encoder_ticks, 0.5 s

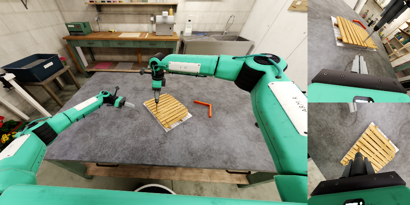R joints 101 12 -102 79 -77 83 -21, 637 9 187, 0 0 -100, 100 -7 0, 34. L joints 55 43 -66 70 -40 68 -66, 659 185 57, -5 -95 -32, -90 -10 43, 2. Torso joints 564. Base. Camera 138 6 599, 72 4 -69, 5 -100 0
3203,2188,888,2948,1168,2994,1809,34,2675,2535,1298,2841,1597,2822,1300,2,564,0,0,2048

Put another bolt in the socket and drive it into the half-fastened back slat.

3199,2189,887,2948,1165,2990,1809,25,2588,2524,1382,2891,1621,2773,985,0,563,0,0,2048
